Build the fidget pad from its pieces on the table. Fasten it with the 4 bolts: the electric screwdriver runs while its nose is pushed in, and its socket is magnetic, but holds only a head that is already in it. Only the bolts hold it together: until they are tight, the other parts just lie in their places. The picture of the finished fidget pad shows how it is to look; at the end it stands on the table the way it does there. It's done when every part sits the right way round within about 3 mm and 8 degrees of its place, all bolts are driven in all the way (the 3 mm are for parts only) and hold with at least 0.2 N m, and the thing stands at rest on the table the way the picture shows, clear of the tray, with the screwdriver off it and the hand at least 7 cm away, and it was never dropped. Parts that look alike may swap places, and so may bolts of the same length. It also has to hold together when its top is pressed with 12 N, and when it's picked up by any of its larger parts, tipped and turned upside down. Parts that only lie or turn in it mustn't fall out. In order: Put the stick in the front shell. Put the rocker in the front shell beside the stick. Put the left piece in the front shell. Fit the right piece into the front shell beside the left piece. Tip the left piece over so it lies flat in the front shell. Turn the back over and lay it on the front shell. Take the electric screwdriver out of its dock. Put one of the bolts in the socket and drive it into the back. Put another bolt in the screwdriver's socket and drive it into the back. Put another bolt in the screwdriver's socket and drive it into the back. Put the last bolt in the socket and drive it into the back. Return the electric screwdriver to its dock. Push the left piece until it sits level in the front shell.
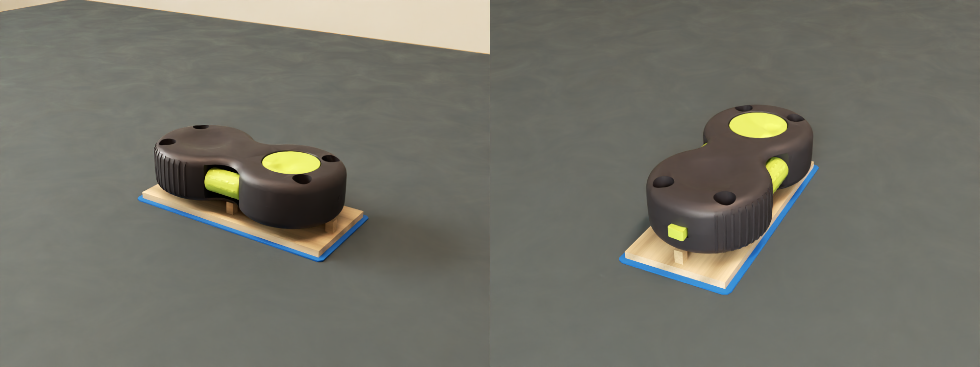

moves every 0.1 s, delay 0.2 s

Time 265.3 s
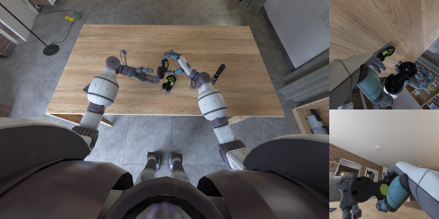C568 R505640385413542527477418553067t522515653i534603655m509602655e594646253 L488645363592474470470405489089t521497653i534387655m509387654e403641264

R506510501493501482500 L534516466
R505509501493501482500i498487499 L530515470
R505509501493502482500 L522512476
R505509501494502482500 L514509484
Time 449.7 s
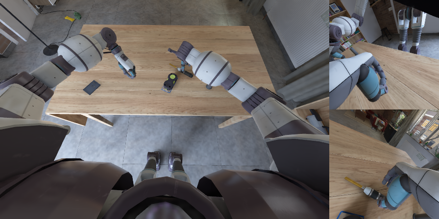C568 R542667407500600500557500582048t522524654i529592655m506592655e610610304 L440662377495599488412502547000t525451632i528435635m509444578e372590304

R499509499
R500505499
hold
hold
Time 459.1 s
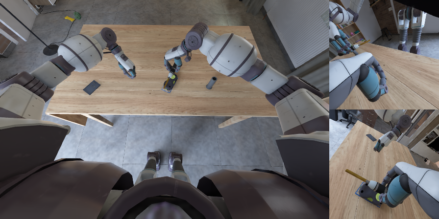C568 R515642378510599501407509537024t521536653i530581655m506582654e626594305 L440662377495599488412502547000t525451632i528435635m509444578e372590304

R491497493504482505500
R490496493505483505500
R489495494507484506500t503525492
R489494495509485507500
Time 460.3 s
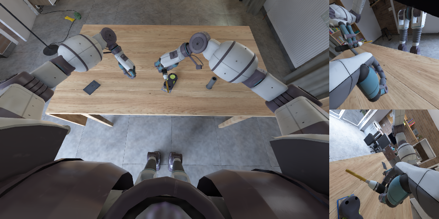C568 R501635373474591532406483472024t522536653i530581655m506582654e628599299 L440662377495599488412502547000t525451632i528435635m509444578e372590304

R489491496512487509500
R490490497512488509500
R491488499512489509500
R492486500513491509500
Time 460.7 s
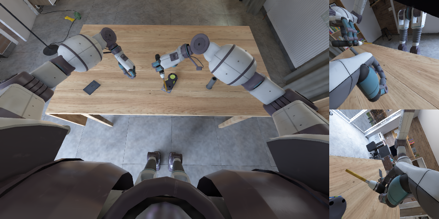C568 R496631372456580540415478452024t522536653i530581655m506581654e627603296 L440662377495599488412502547000t525451632i528435635m509444578e372590304

R493483501515493509500
R495482501516495510500
R496481501517496510500
R497481501517497510500e499512487
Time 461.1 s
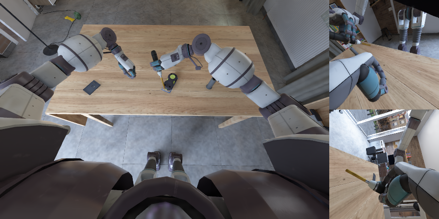C568 R492625372441565547426478437024t522536653i530581655m506581654e625608293 L440662377495599487412502547000t525451632i528435635m509444578e372590304

R497480503517497510500
R497481504517498510500
R496482503516498510500
R495481503517497510500
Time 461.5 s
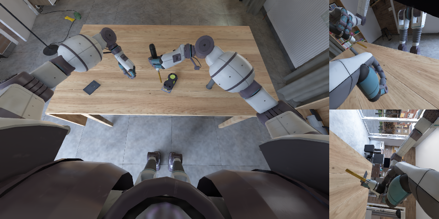C568 R490616373430544557432484428024t522536653i530581654m506581654e624613288 L440662377495599488412502547000t525451632i528435635m509444578e372590304

R494481503517497510500
R494483503516498510500
R496485504514498509500i499481494
R497488503511498507500e488510496
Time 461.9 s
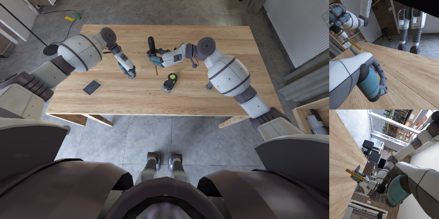C568 R488607375423519561437492423024t522536653i530581654m506581654e619621283 L440662377495599488412502547000t525451632i528435635m509444578e372590304

R498492503507499504500
R498496502504500502500
hold
R500499500
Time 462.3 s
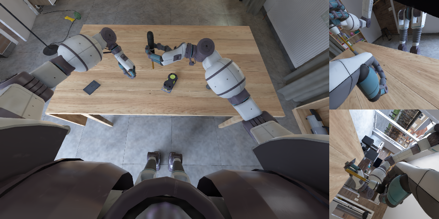C568 R486602376420501561439498420024t522536653i530581655m506581654e614625281 L440662377495599488412502547000t525451632i528435635m509444578e372590304

hold
hold
hold
Rt501525492
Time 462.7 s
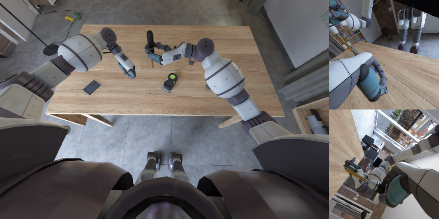C568 R486601376421500561439499421024t522536653i530581655m506581654e613626281 L440662377495599488412502547000t525451632i528435635m509444578e372590304

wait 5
L502499502501499500500
L506496505501497500500
R501499499 L514492509501492500500
L523487514502488500500
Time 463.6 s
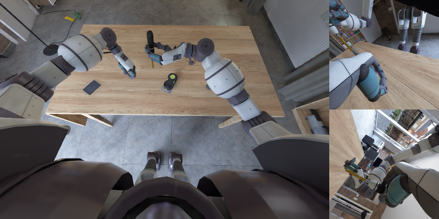C568 R486601376421500561439499421024t522536653i530581654m506581654e613626281 L441662378495599488411501546000t525451632i528435635m509444578e372590304

L530483519503484500500
L535480523504482500500
L538480524505481500500
L539480524505480499500e507498508
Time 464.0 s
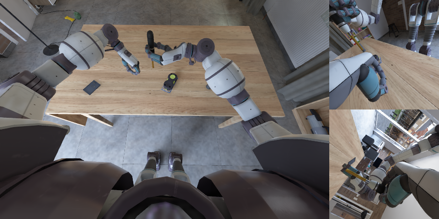C568 R486601376421500561439499421024t522536653i530581654m506581654e614626281 L449657383497599490405500532000t525451632i528435635m509444578e374591306

L537479524505480499500
L535478525505480499500
R500500499499500500500 L533482522504482499500
L530485520504484499500
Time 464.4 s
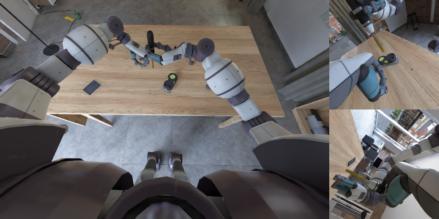C568 R486601376421500561439499421024t522536653i530581654m506581654e613626281 L464649394498600494400499505000t525451632i528435635m509444578e377590310

L522488515504488500500
L515490509503492500500
R500499500 L506495504
hold
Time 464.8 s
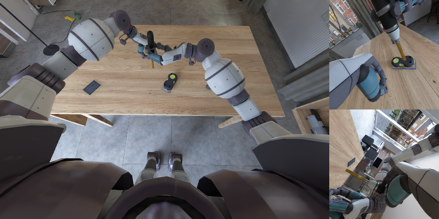C568 R486602376421500561439498421024t522536653i530581654m506581654e613626281 L476642402499600499402499483000t525451632i528435635m509444578e382590314

hold
hold
hold
hold
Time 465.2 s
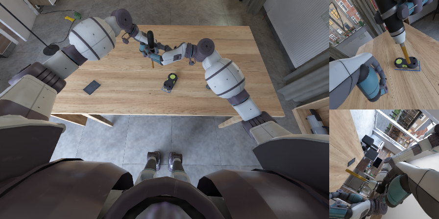C568 R486601376421500561439498421024t522536653i530581654m506581654e614626281 L478641404499600500402499480000t525451632i528435635m509444578e382590315

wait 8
Rt500524492
hold
hold
Rt501525492
hold
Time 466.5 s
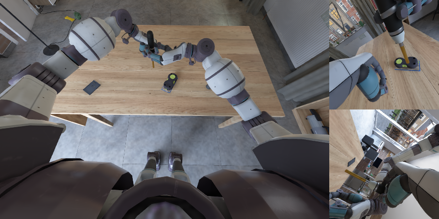C568 R486601376421500561439498421024t521536653i530580654m506581654e614626281 L478641404500600500402500480000t525451632i528435635m509444578e382590315

Rt502525492
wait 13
Ri500482493
hold
hold
Ri499482494
hold
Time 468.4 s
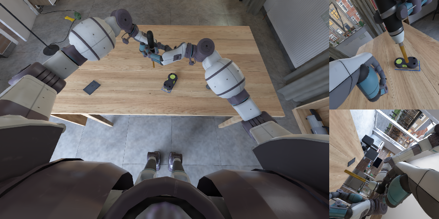C568 R486601376421500561439498421024t521536653i530580654m506581654e614626281 L478641404500600500402500480000t525451632i528435635m509444578e382590315

hold
hold
hold
Rt503525492
hold
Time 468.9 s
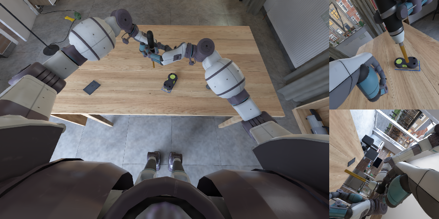C568 R486601376421500561439498421024t521536653i530580654m506581654e614626281 L478641404500600500402500480000t525451632i528435635m509444578e382590315

hold
R502499500500501500500t502525492
R506497499500503500500
R514495498500506500500
